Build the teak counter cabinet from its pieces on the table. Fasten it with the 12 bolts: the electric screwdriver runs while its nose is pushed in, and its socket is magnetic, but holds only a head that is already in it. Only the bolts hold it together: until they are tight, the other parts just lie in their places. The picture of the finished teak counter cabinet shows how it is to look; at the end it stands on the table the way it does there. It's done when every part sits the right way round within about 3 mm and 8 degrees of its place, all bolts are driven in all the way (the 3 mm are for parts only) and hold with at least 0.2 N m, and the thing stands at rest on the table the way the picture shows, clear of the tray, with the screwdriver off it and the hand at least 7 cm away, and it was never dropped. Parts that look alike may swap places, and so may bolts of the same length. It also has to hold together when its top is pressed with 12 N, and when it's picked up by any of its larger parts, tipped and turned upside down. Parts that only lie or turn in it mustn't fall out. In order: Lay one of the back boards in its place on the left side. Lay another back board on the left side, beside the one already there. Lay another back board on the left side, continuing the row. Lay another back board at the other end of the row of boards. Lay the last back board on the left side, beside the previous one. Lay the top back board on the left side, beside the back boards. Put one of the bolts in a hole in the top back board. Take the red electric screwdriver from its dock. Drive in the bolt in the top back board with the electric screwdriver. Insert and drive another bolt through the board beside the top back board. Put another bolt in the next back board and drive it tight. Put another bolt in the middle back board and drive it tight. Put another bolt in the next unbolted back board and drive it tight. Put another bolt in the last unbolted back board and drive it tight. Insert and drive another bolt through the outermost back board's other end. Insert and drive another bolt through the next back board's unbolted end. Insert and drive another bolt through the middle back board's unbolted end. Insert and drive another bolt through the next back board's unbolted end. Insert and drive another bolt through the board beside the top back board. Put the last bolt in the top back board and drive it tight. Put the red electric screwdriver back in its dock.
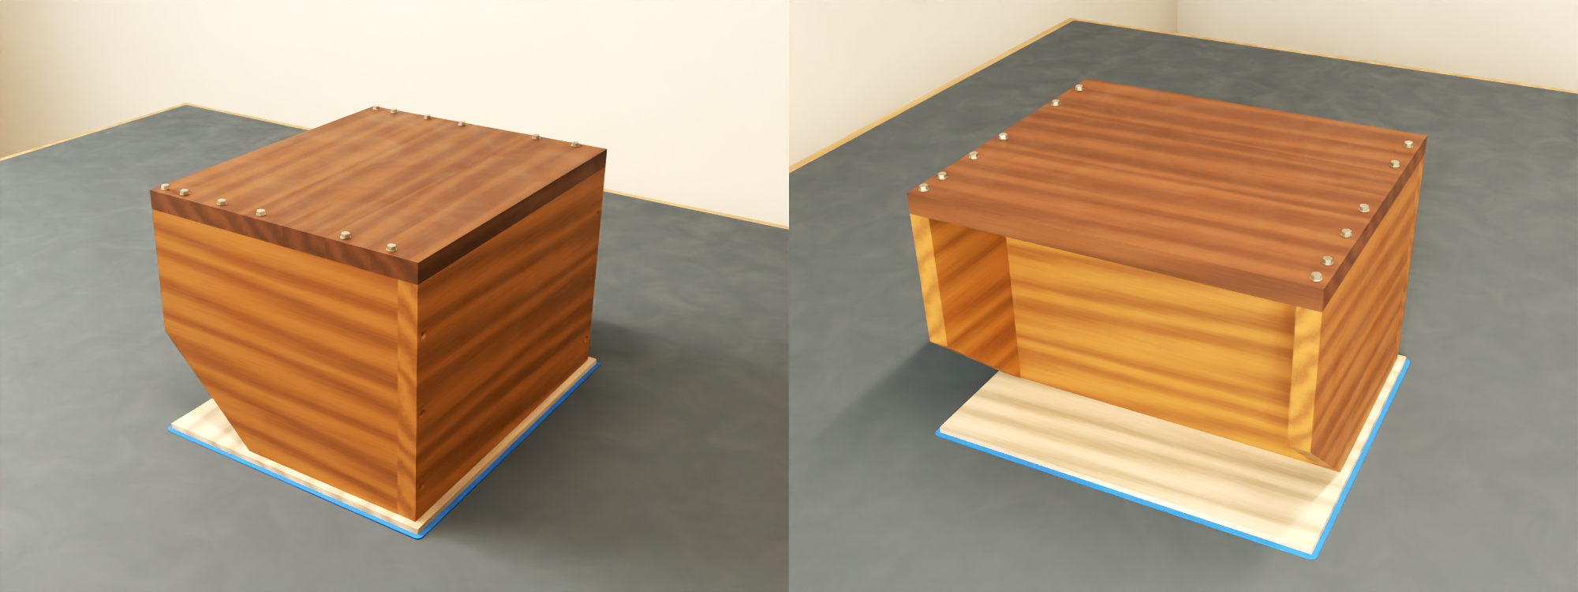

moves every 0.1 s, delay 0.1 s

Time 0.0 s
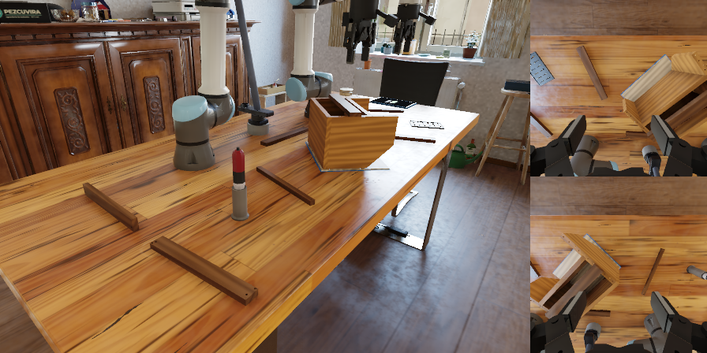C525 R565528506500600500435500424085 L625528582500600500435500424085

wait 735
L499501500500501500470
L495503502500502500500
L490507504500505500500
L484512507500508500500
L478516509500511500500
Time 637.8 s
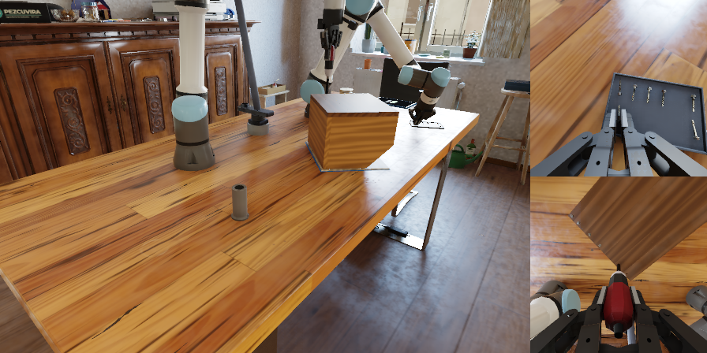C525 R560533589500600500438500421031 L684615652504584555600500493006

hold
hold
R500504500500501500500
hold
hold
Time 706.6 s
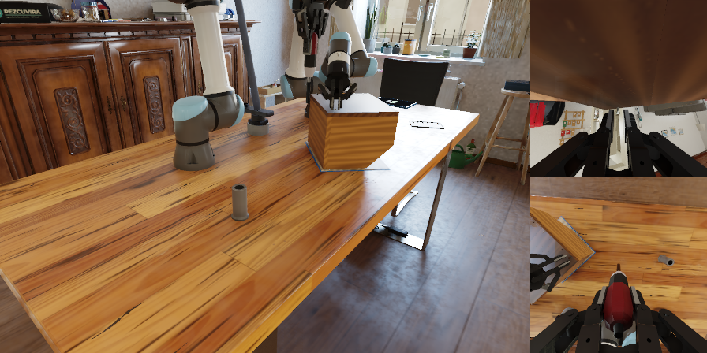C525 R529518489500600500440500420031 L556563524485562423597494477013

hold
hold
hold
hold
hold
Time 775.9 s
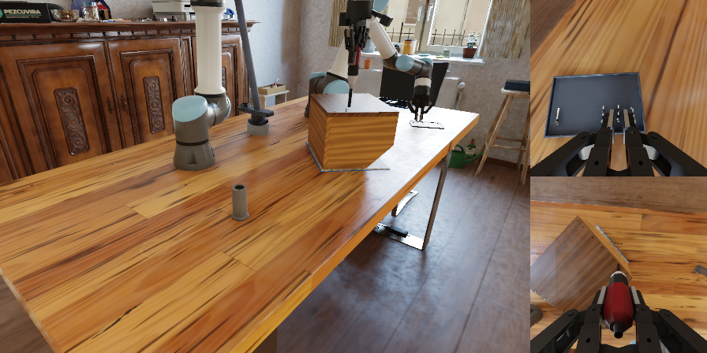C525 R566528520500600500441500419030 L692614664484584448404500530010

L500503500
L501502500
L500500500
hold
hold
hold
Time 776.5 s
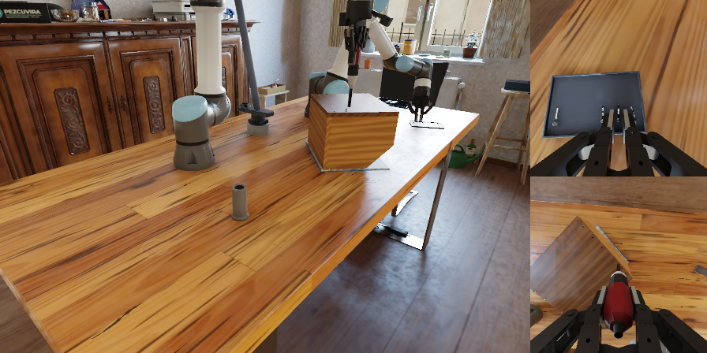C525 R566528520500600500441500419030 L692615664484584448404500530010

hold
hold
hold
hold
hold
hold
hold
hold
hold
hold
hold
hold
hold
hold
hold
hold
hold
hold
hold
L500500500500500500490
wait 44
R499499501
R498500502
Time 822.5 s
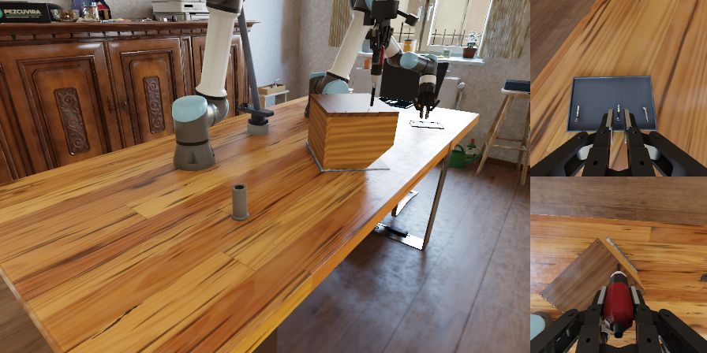C525 R585528522501600500440500420030 L697610663485584448404500527013

L500506500500499500500
L500505500
L500504500
L500504500
L500504500
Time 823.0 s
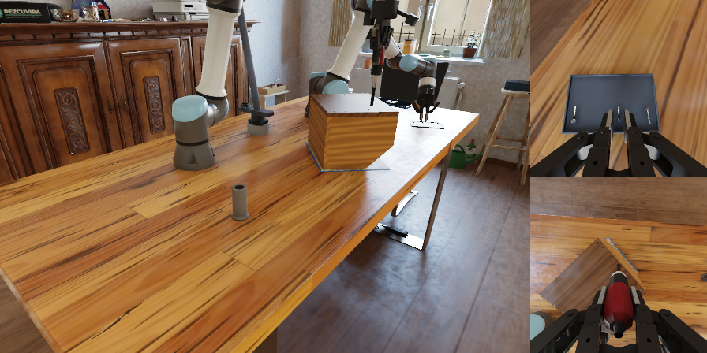C525 R585528522501600500440500420030 L697613663486584448403500526013

L500503499
L500503499
L500503500
L500503500
L500500500
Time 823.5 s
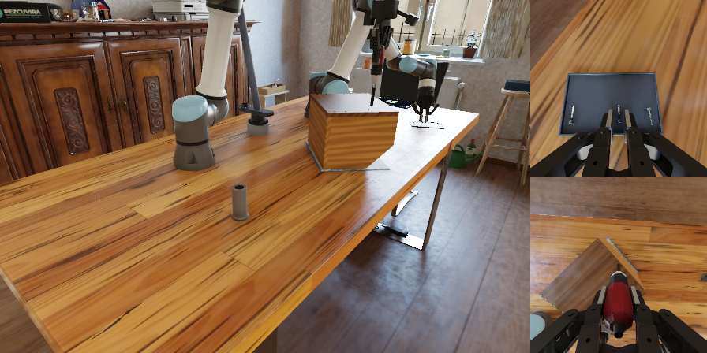C525 R585528522501600500440500420030 L697615663486584447403500526013

hold
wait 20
L500500500500500500493
L499500500500500500493
L499500500500500500491
hold
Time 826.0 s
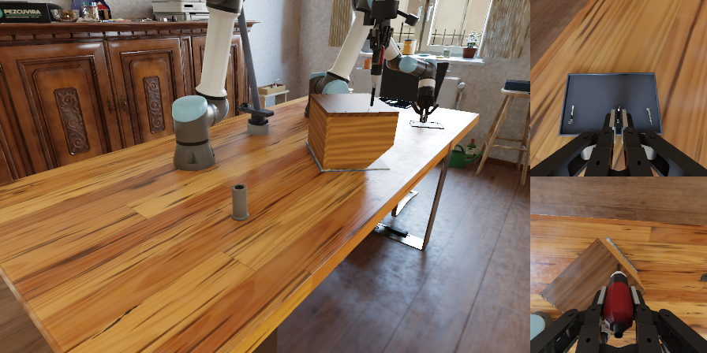C525 R585528522501600500440500420030 L697615663486584448403500526006

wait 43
R499499501
R498500502
R497500503
R497500503
R498500503
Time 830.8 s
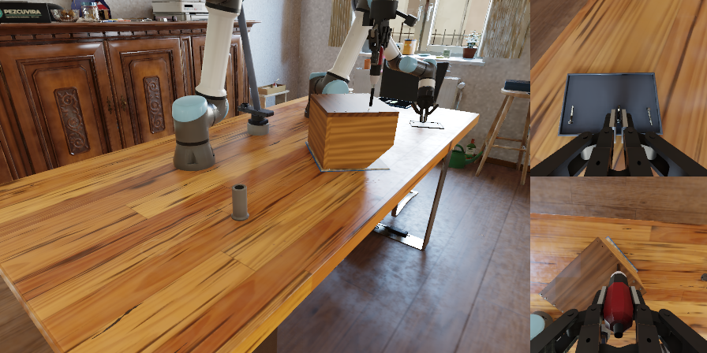C525 R584528523501600500440500420030 L697615663486584448403500526006

hold
hold
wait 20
R499500500
hold
R499500499
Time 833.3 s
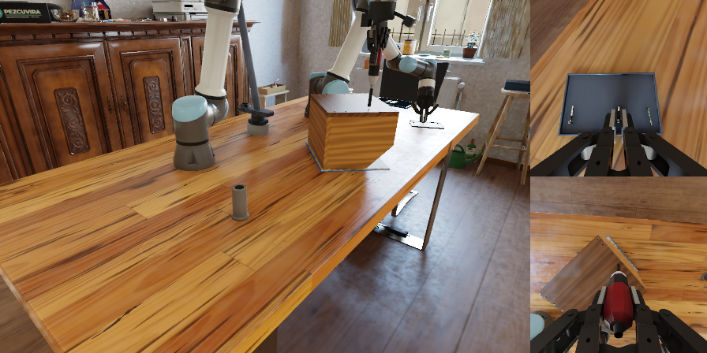C525 R583528524501600500440500420030 L697615663486584448403500526006

R500500499
R500500500
hold
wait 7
R500501500
R500503500
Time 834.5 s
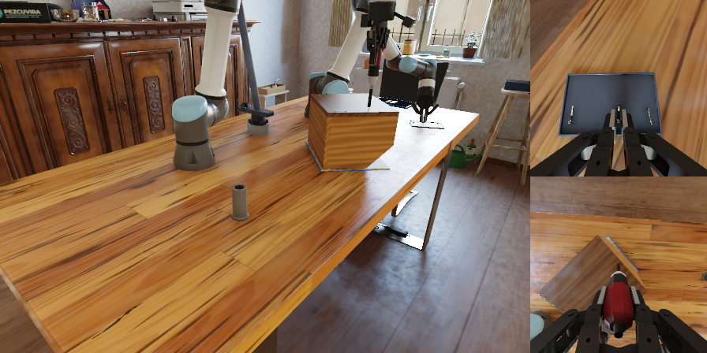C525 R583529524501600500440500420030 L697615663486584448403500526006

R500504500
R500504500
R500505500
R500505500
R500505500
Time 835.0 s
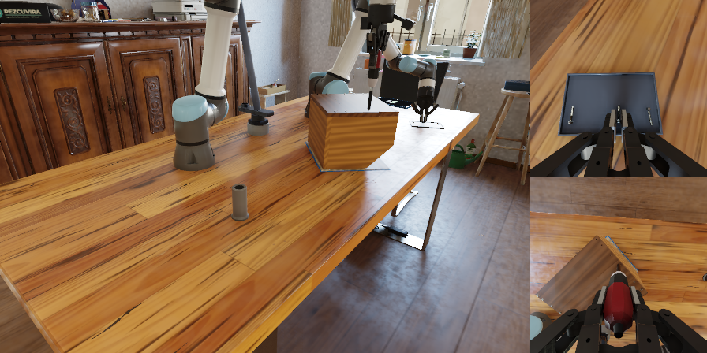C525 R583530523501600500440500420030 L697615663486584448403500526006

hold
hold
R500504500
hold
hold
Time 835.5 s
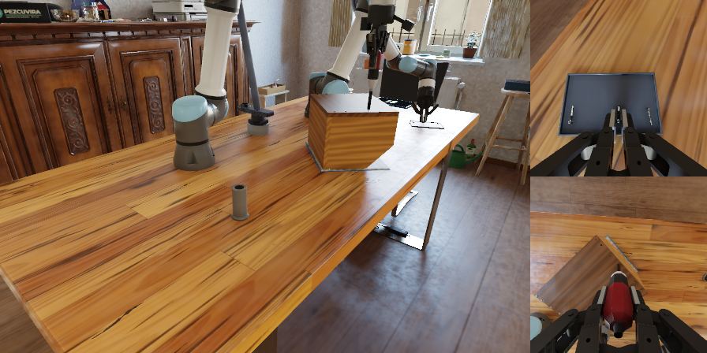C525 R583531523500600499440500420030 L697615663486584448403500526006

R500504501500501500500
hold
R500504500
hold
R501504500
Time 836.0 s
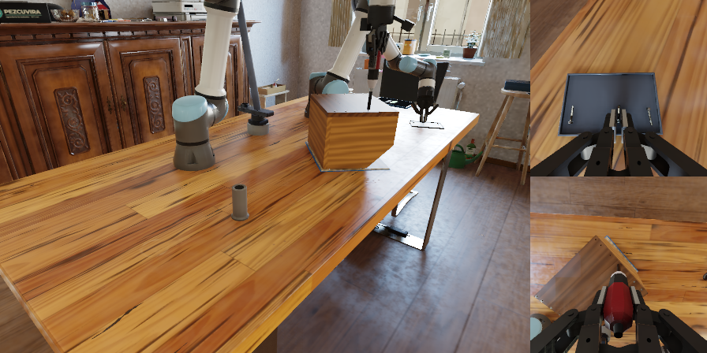C525 R583531524501600499439500421030 L697615663486584448403500526006

hold
R500504500
R500504500
hold
hold
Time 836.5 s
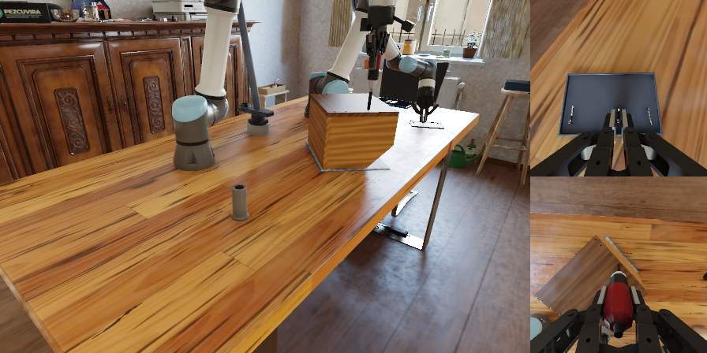C525 R583532523500600499439500421030 L697615663486584448403500526006

R500504500
hold
R500504500
hold
R500504500
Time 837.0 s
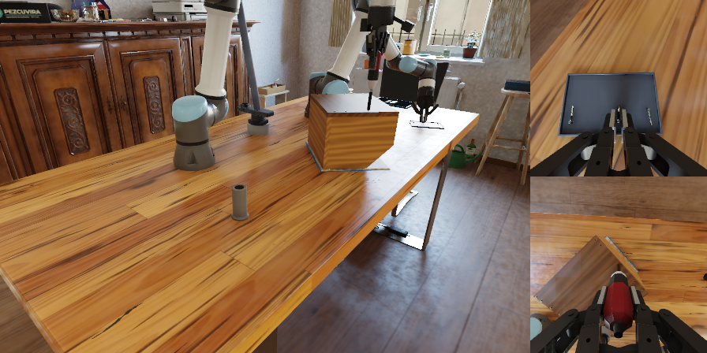C525 R583532523500600499439500421030 L697615663486584448403500526006

hold
R500504500501501500500
hold
R500505501
hold
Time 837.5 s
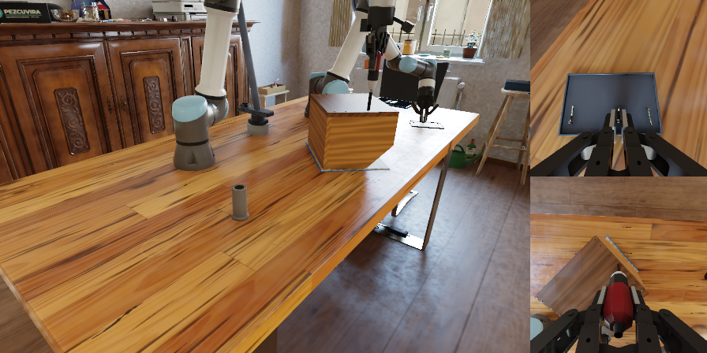C525 R583532523501600500439500421030 L697615663486584448403500526006

hold
hold
hold
hold
hold
